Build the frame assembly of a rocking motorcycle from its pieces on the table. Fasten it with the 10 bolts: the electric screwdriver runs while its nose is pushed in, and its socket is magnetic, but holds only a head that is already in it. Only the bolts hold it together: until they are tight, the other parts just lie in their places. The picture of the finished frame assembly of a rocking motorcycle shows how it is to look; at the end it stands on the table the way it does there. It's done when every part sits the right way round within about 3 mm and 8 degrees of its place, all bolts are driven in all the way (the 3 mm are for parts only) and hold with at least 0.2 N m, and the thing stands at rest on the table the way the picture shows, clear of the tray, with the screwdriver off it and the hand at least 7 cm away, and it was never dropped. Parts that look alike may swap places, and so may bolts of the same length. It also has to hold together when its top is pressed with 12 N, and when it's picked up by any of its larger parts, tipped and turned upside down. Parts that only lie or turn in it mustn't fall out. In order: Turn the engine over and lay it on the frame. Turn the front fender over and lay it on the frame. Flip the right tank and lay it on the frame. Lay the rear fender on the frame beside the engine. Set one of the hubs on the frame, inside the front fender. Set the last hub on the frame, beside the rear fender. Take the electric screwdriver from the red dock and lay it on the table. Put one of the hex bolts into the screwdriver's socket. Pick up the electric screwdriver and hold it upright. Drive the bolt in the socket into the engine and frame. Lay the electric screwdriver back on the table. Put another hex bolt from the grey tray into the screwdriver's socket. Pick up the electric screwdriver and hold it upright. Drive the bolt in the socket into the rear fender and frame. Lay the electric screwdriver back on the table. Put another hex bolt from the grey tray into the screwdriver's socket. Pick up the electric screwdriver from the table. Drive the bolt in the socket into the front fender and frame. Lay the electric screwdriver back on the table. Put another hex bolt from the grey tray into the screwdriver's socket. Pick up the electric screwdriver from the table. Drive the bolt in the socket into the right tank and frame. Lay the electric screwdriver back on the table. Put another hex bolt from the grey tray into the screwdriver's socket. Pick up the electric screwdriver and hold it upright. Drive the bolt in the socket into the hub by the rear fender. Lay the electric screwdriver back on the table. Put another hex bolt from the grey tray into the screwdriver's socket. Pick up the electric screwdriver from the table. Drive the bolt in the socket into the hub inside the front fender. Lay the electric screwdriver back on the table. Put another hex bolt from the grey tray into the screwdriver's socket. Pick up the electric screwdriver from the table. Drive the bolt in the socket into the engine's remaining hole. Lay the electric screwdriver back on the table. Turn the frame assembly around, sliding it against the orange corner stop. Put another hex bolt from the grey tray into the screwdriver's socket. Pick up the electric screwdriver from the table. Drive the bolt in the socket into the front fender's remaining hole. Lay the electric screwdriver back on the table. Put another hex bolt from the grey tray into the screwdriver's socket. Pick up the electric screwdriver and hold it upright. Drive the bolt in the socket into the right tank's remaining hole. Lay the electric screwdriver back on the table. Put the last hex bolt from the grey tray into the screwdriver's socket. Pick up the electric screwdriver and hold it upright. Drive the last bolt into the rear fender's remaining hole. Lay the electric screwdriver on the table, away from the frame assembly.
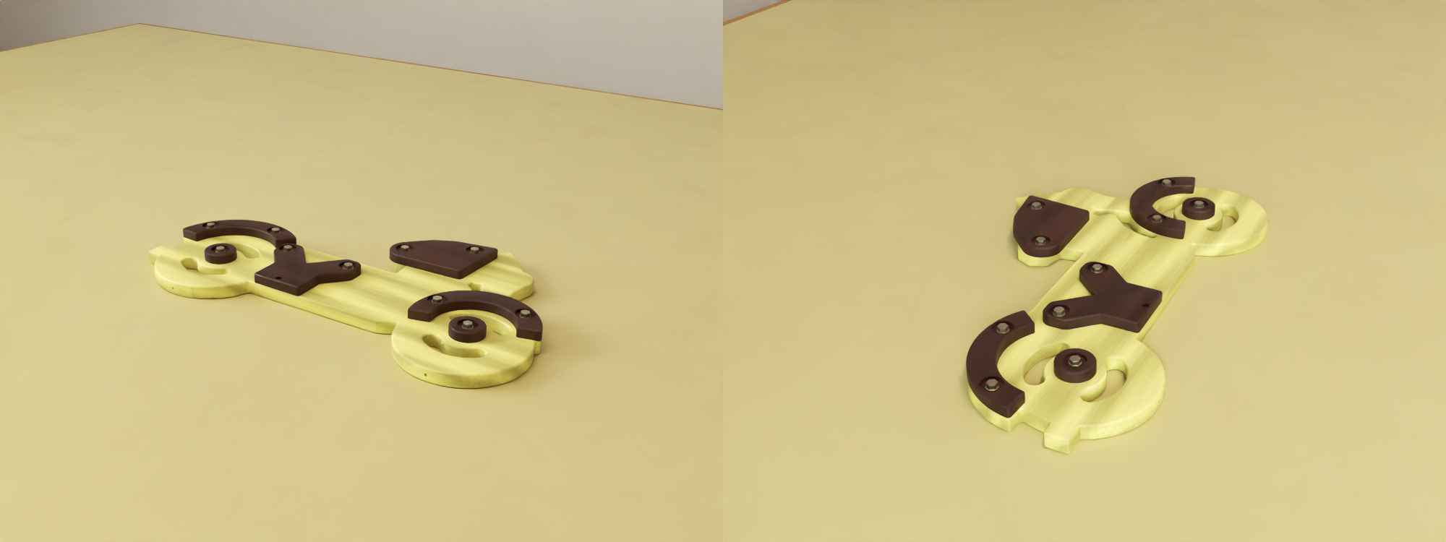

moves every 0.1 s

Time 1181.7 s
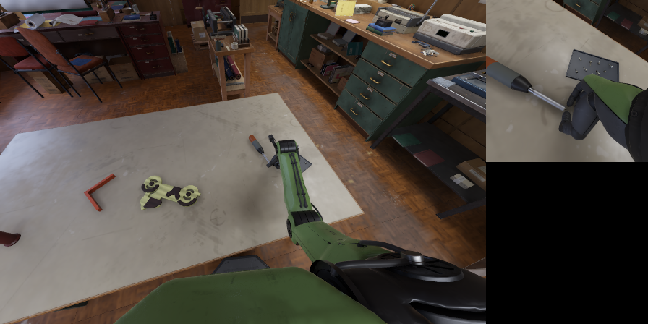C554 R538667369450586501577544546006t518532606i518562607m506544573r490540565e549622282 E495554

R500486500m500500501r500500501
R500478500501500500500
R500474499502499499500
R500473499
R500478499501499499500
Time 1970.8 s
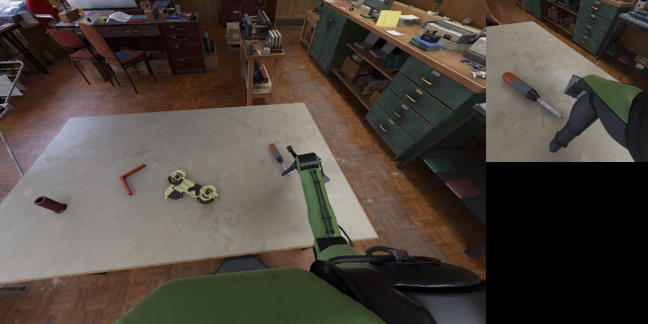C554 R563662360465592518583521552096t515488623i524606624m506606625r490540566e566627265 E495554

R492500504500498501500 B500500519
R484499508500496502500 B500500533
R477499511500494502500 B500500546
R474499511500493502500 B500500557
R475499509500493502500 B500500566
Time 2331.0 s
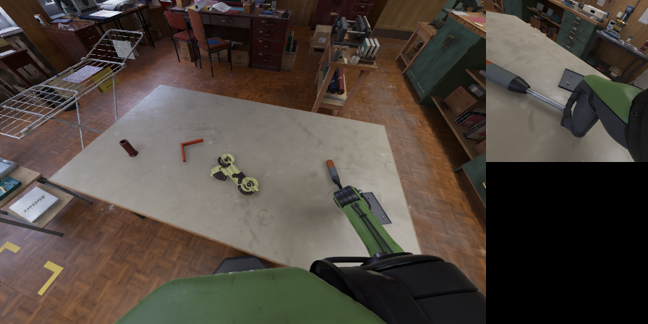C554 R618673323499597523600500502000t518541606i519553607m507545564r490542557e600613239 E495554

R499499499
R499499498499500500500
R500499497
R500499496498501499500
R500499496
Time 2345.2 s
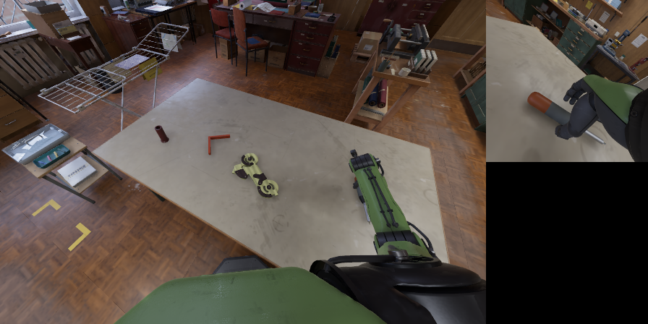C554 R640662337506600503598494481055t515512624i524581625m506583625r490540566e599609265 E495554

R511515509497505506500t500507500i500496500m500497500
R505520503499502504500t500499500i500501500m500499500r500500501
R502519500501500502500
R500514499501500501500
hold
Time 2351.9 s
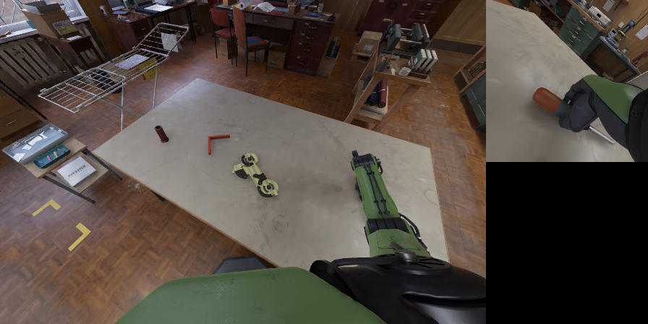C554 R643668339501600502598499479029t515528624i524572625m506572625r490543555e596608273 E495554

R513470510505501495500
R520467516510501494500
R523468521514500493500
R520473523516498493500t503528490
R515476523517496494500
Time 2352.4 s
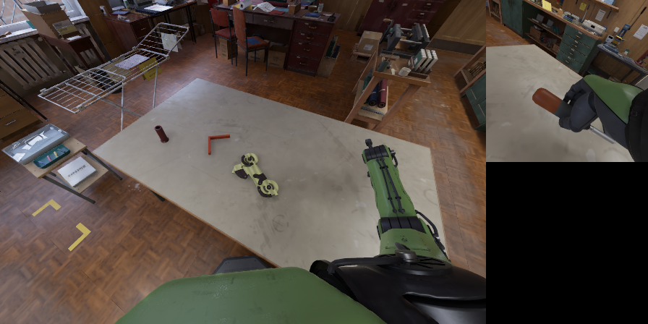C554 R653653349512597523597493479029t514528624i524572625m506572625r490543555e601604272 E495554

R511477522517495494500
R506478521516493495500
R502480520516492495500t504528489
R497482517515491496500
R493483515514489496500
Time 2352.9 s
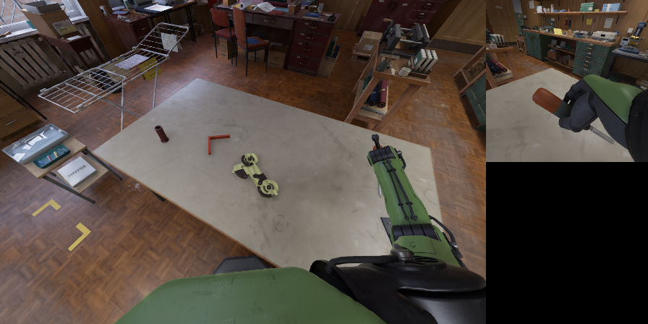C554 R655644360515586549599490488029t515528624i524571625m506572625r490543555e605602267 E495554

R490485512513487496500
R487487509512486497500
R485489506511486497500
R484490504510485498500
R484492502509484499500
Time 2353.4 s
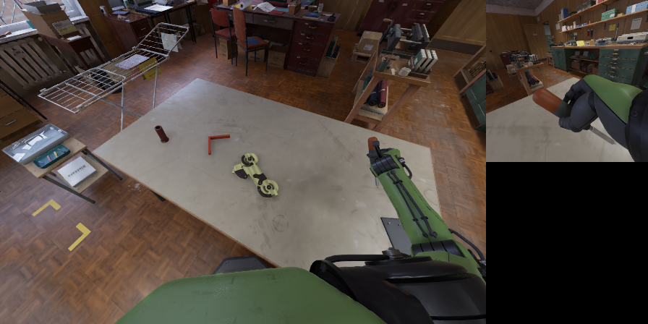C554 R647637365502572569598484513029t515528624i524571625m506572625r490543555e611599257 E495554

R484492500509484500500
R484492499508484501500
R485493497507483502500
R487493496507483503500
R490493496507484505500
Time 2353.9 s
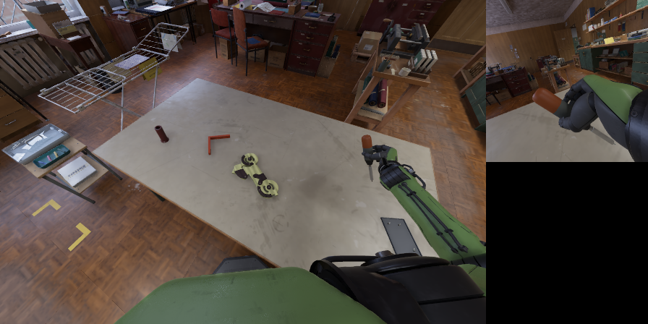C554 R639633364478561576591484539029t515528624i524571625m506572625r490543555e617592249 E495554

R492492495507485507500
R494492495507486508500
R497491494507487510500
R499492493508488511500
R500492494508489512500i498486497
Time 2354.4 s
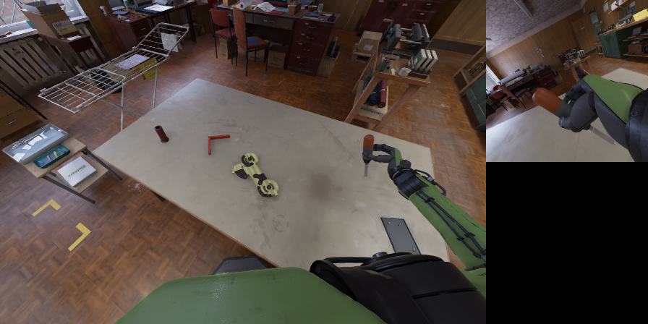C554 R637629361451545575581492558028t514528624i524571625m506572625r490543555e621586247 E495554

R499492494509491513500
R497492494509492513500
R495494493509492514500
R492496491509492514500t505528490
R489497490509491513500
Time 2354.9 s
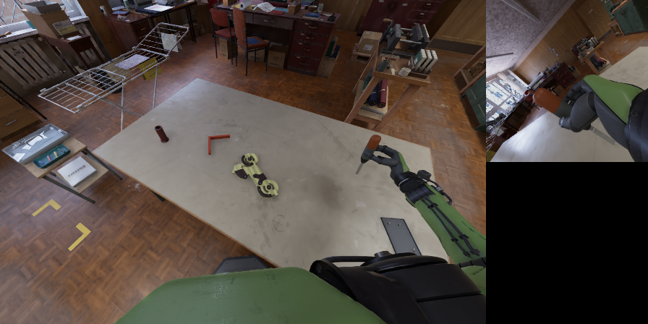C554 R634626357431519570572501570028t515529624i523572625m506572625r490543555e619590248 E495554

R486500487508491513500
R484503484507491514500
R484512482505493513500
R485520482503496512500
R489522486502499509500t504528489
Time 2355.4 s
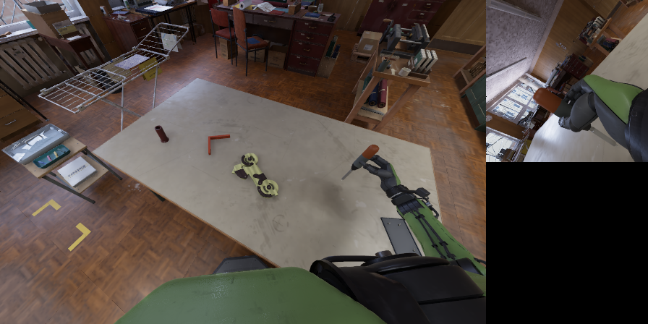C554 R627632349422495563562510578028t515529624i523572625m506572625r490543555e614598248 E495554

R493518492501501505500
R496509497
hold
hold
hold
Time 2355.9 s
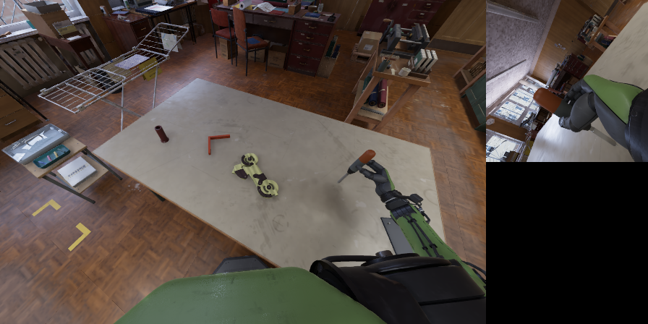C554 R625635348423493563563511577028t515529624i523572625m506572625r490543555e611602248 E495554

hold
hold
Rt503527490
hold
hold
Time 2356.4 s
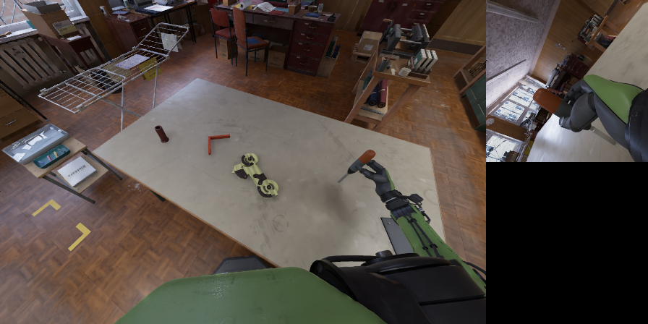C554 R625635348423493563563511577028t514529624i523572625m506572625r490543555e611601248 E495554

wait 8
Rt504527490
hold
hold
hold
hold
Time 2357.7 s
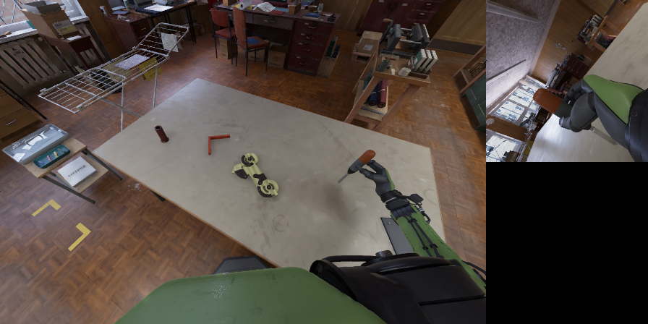C554 R625635348423493563563511577028t514529624i523572625m506572625r490543555e611601248 E495554

hold
hold
hold
hold
hold
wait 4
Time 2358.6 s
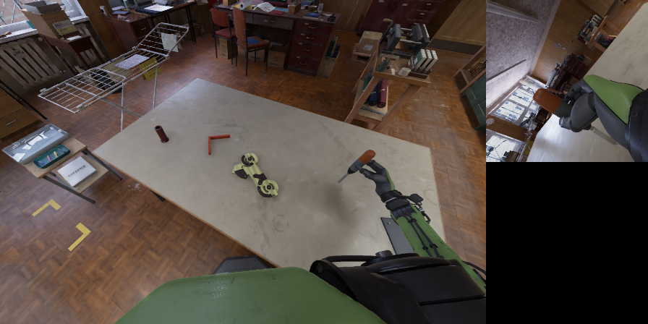C554 R625635348423493563563511577028t514529624i523572625m506572625r490543555e611601248 E495554

R500500499501500500500
R500502498
R501503498502501500500
R501503498
R501502499501501501500
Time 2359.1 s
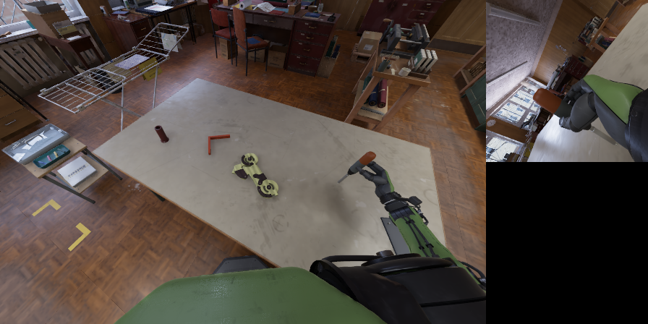C554 R626637347424492564563510577028t514529624i523572625m506572625r490543555e610603248 E495554

hold
R499500500t502516495i500492498m500491497
Rt500501500i500499500m500499500
Rt500499500i500501500m500501500
Rt500498500i500503500m500503500
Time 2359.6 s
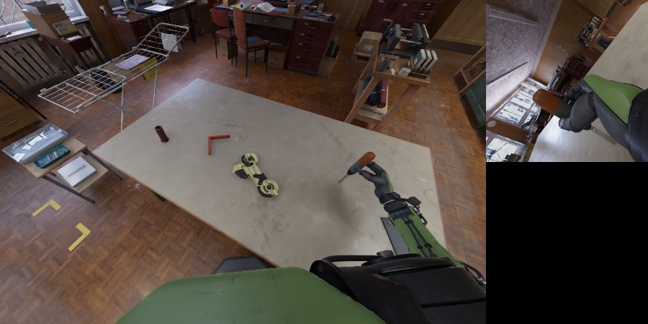C554 R626637347424491564564510577032t514526624i523573625m506573625r490543555e609603249 E495554

Ri500502500m500502500
hold
hold
hold
R500500500499500499500
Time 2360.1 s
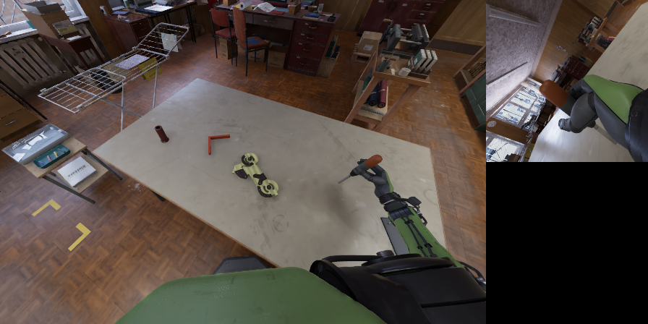C554 R626637347424491564564510576034t514526624i523575625m506575625r490543555e609603249 E495554

R500499500498500497500t500496500i500498500m500498500r500498504
R498499501497500496500i500497500m500497500r500498505
R497500501496500496500r500499505
R498500501495500496500i500497500r500500503
R498499502496500496500
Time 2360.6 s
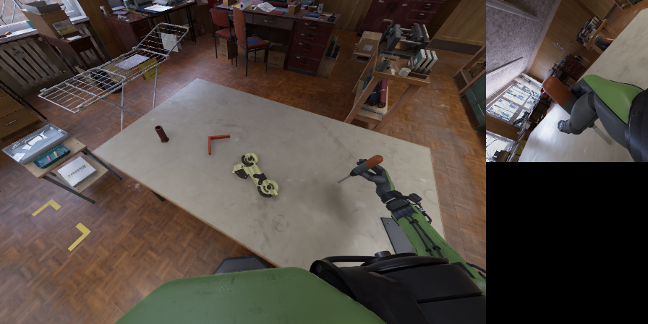C554 R626637347424501565564511576035t514522624i523572626m506572625r490541561e612601246 E495554

R498500502496500496500
R498500502496500496500
R498500501496500496500
R498500501496500496500i500501500r500500499
R498500502496501495500
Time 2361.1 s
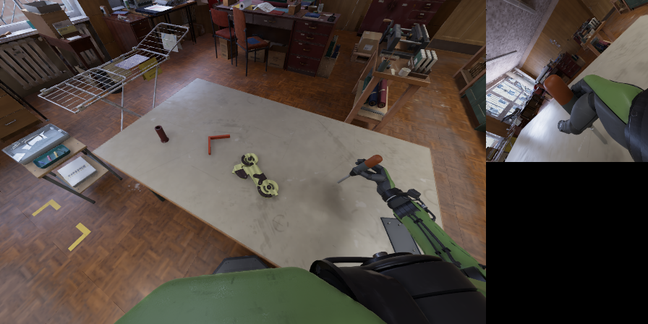C554 R625638348425511565566511575035t514522624i523571626m506572625r490541561e615597244 E495554

R498500502496501495500
R497500501496500496500
R498500501496501496500
R498499502496501496500r501500499
R498500501496501495500
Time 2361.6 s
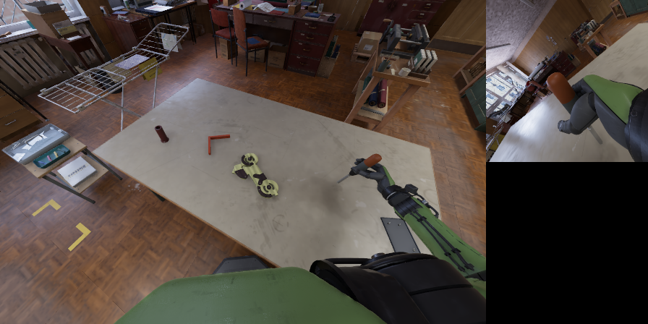C554 R624638349427521565567511573035t514522624i523572626m506572625r490541560e617593242 E495554

R498500501496501495500
R498500501497501496500
R498500502497501496500
R498500502496501495500r499500500
R498500501496501495500
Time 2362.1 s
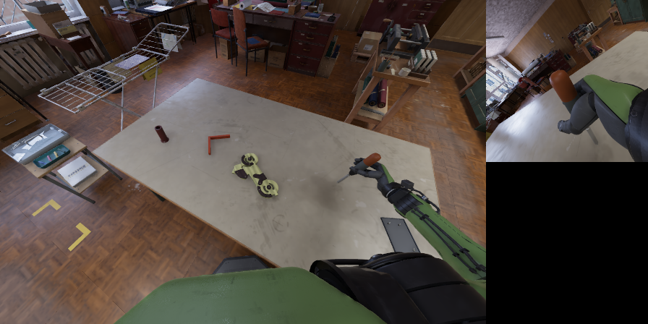C554 R623639350430530564569510571035t514522624i523572626m506572625r491541560e619589241 E495554

R498500501496501495500
R498500501497501496500
R498500501497501496500
R498501501497501496500
R498500501498501498500i500499500
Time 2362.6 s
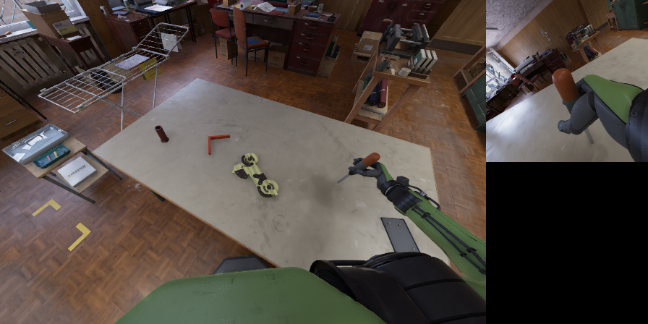C554 R623639350434540564572509569036t514522624i523572626m506572625r490541560e621586241 E495554

hold
hold
Rt501503500m501497500r500499506
Rt501504500m501495500
Rt501504500m500495500
